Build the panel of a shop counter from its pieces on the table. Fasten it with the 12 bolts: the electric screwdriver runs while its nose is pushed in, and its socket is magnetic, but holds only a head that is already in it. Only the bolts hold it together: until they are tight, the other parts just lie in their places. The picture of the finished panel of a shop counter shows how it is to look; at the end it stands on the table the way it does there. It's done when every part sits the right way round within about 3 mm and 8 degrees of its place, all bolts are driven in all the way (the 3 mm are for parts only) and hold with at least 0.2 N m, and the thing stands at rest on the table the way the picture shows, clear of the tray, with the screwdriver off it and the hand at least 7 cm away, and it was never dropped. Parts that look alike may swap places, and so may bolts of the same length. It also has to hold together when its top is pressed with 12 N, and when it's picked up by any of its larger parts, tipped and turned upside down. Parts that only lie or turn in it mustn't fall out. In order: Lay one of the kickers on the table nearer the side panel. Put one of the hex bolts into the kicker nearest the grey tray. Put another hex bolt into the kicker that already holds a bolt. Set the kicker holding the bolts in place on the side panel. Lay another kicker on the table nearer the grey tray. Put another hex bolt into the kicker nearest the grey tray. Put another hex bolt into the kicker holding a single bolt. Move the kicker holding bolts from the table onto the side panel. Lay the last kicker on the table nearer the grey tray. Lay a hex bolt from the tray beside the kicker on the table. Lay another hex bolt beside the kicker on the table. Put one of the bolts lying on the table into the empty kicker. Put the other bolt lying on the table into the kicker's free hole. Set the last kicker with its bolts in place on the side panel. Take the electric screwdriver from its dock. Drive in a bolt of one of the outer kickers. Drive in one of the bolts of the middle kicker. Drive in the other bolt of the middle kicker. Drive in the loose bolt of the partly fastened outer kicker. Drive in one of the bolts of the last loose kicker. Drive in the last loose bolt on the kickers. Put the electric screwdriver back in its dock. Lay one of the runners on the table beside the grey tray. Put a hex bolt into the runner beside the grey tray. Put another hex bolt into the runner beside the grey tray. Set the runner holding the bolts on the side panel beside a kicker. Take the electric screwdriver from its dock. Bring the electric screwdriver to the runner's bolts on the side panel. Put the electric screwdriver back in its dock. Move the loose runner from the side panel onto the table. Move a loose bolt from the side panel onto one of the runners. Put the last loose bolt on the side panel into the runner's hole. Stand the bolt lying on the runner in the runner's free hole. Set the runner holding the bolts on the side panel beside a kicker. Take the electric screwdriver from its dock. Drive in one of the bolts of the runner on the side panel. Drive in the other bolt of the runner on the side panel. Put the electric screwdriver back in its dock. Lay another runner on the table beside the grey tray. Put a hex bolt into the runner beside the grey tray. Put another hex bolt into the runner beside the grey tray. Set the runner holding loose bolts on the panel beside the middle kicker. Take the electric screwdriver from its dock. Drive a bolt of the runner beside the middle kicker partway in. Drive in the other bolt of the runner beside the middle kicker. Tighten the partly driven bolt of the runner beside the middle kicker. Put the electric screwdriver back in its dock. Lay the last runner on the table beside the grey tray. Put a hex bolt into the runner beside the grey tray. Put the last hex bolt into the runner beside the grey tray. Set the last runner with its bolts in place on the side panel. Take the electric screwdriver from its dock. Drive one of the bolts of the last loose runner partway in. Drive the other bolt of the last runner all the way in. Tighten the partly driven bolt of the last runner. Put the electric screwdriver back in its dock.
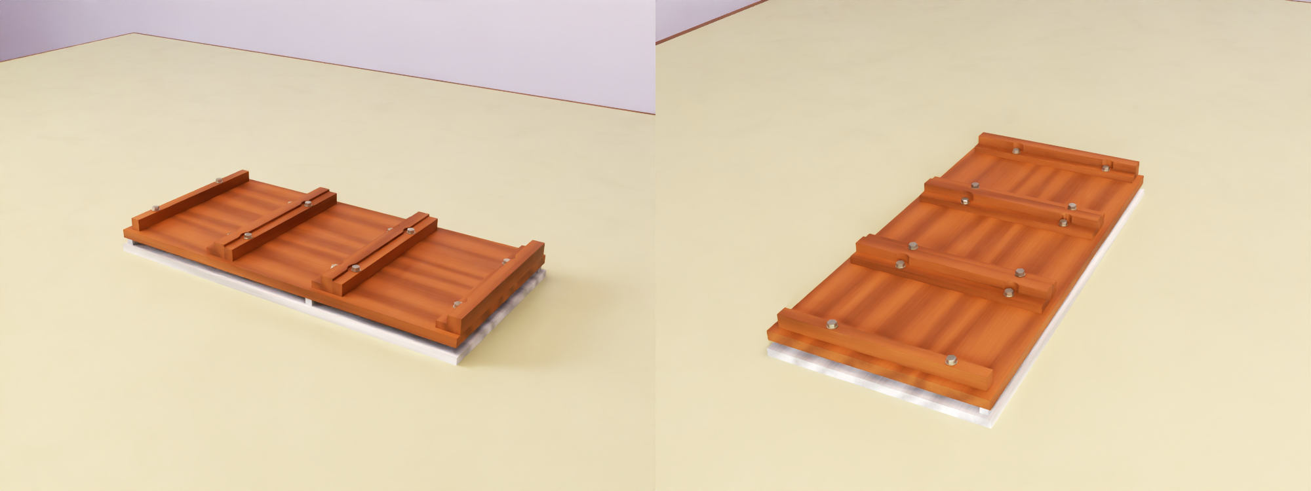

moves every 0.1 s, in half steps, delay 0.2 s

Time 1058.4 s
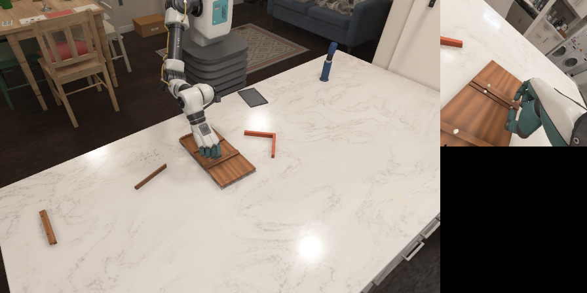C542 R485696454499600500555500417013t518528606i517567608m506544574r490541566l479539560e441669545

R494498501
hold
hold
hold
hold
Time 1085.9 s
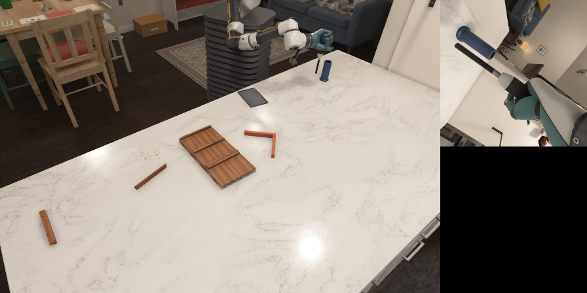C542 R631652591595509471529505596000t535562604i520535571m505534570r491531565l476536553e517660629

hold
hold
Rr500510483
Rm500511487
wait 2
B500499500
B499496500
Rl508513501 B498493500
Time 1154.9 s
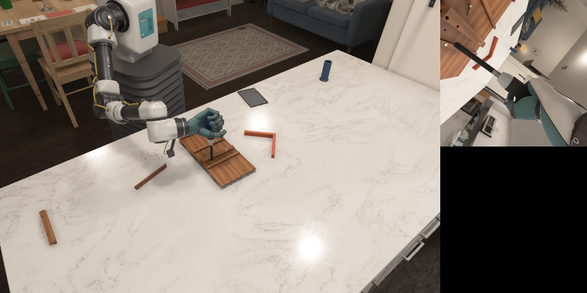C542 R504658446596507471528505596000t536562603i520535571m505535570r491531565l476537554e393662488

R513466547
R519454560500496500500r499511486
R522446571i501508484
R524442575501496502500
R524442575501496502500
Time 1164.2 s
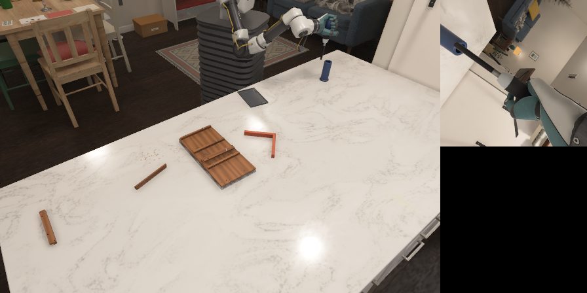C542 R638638605598508480520504598000t536562603i520535571m506535570r491531564l476537554e527669626

R539504522500502500500
R545508525
R542504529498504501500
R532508525
R519518518i500508484r499512486
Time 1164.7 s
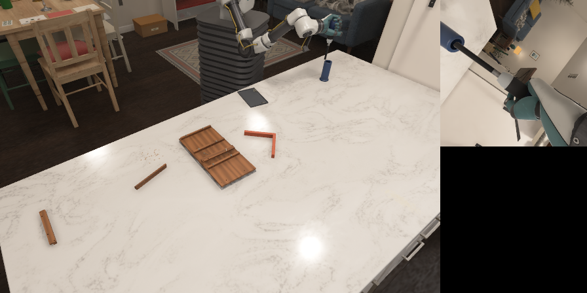C542 R646640608597507479521504598000t536562603i520535571m506535570r492531564l476537554e537670633

R506532508
R499546503
R498556501i501508484
R500564500r498511487
R501564502501500502500
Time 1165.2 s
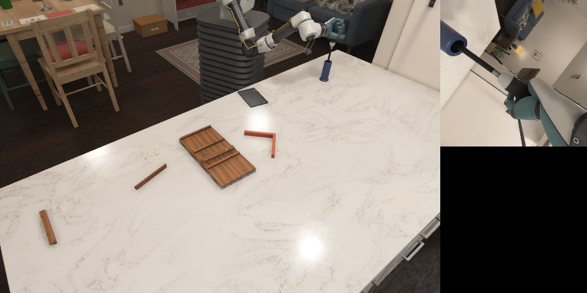C542 R649648611597507477522505597000t536562603i519535571m506535570r491531564l476537554e537673638

R499556503
R497544504
R497532504
R497518504
Rl503506501
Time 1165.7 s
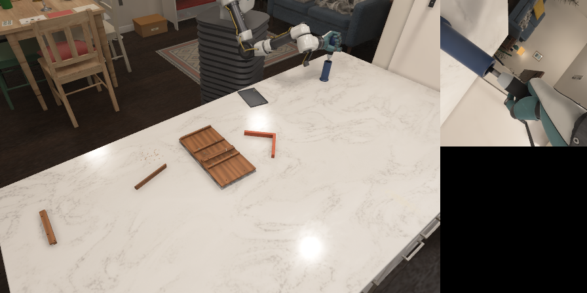C542 R649662611597508477522505597000t536562603i519535571m506535570r491531564l476537554e534676640

hold
hold
hold
hold
hold
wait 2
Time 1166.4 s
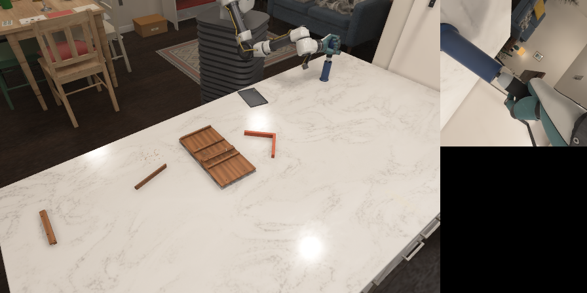C542 R649664611597508477522505597000t536562603i519535571m505535570r491531565l476537554e534676641

R499496503r499511486l503505500
R499498503
R501502502
R501506502
R501506502
R501506502
R501504502i502508484
R501506502
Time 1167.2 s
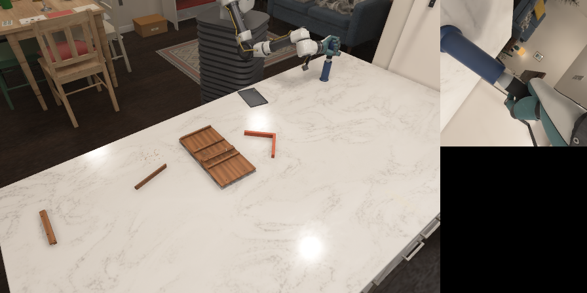C542 R649666610597508477522505597000t536562603i519535571m505535570r491531565l476537554e534676641

R499506503
R499504503
R499500503
Ri501508484r500511486
hold
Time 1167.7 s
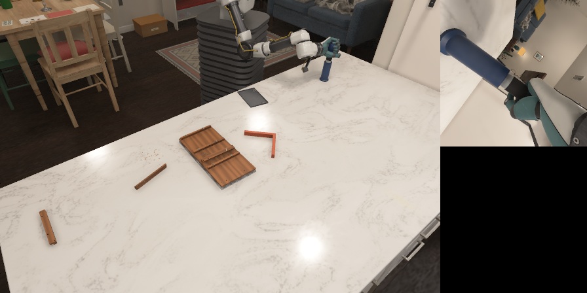C542 R650668610597508477522505597000t536562603i520535571m505535570r491531565l476537554e534677641

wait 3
R499498503
Rr499511486
hold
R499498503499500498500t499502500i501504496m500502498r499502498l501500500
Rt499492508i500500515m500502504r499502501l501500501
Rt497471520i501515542m499514532r499504520l502496512
Rt486442521i503549554m499542550r497531549l500504537
Rt483443512i504567537m497560545r495564552l497536552
Rt487458501i500553510m497552523r497566533l497571533
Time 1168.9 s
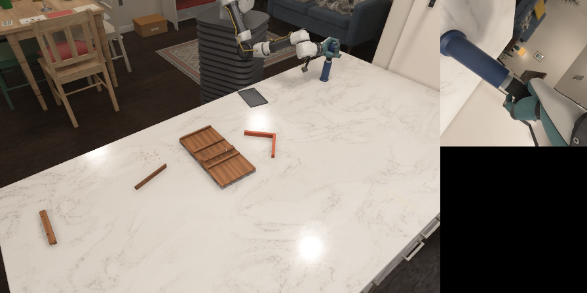C542 R649668610597508477523505597000t535545618i520540602m508540592r490532579l475533562e534677641

Rt490477496i499525497m502533504r500546506l496559511
Ri498508497m501516499r501519498l498529496
Rr501508498l500508497
Rt499498499l500504498
Rl499504498
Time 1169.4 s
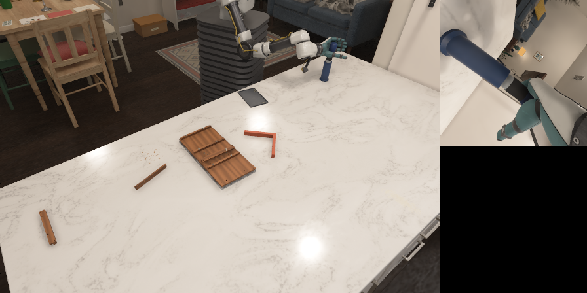C542 R650668610597508477522505597096t515489623i521605624m504605625r487605622l473600605e534677641

Rl499503498
hold
hold
hold
hold
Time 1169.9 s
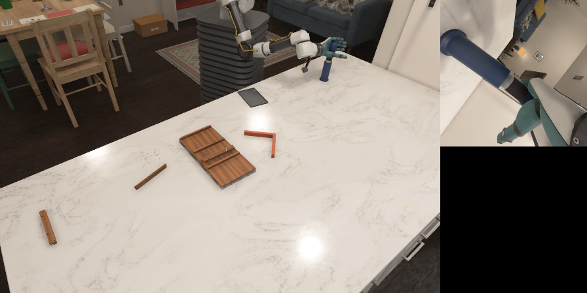C542 R650668610597508477522505597096t515488623i521605624m504606625r488607622l472604602e533677641

hold
R495498504
R487498506
R470496512
R450492517
R433490522
R422488523
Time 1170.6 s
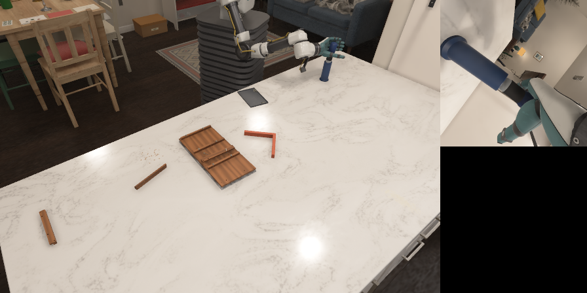C542 R644668612597508477522505597096t515488623i521605624m504606625r488607622l472604602e528679641

R423490525
R430492524
R448494520
R465494514
R482496508
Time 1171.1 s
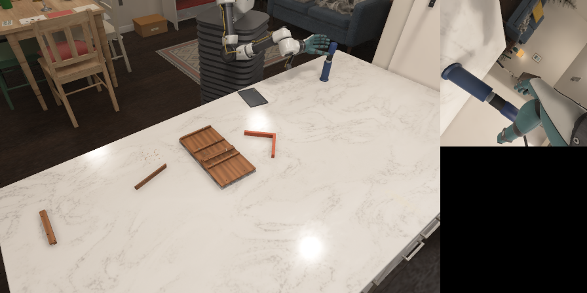C542 R627667617597508477522505597096t515488623i521605624m504606625r488607622l472604602e508681639

hold
R497496504
R499496503
hold
hold
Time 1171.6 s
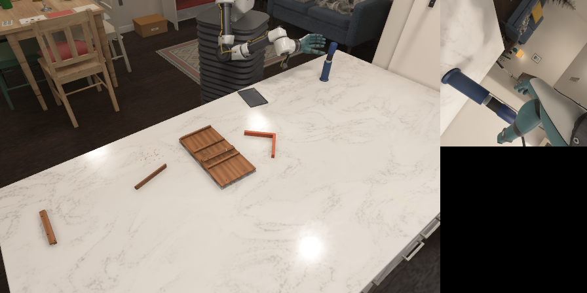C542 R625667617597508477522505597096t515488623i521605624m504606625r488607622l472604602e505681638

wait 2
Ri500499501l501498502
Ri499499501m500493500r500499500
Ri497499500m500467494r500480501l501492504
Ri496500500m501445473r500448487l503464505
Ri496501499m502450457r502438457l506440484
Ri497503499m501473461r503459447l506448459
